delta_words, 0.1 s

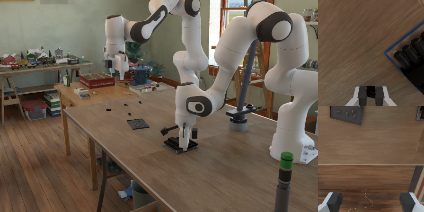R -211 311 1520, 0 100 0, 53 0 -85, 80. L 106 582 1270, 0 100 -1, 16 1 99, 11. Camera 635, -1 30 96, 100 2 0

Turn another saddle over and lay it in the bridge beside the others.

R right 0 L right 11 up 4 away 48 cw 18 tipright 1 close 4
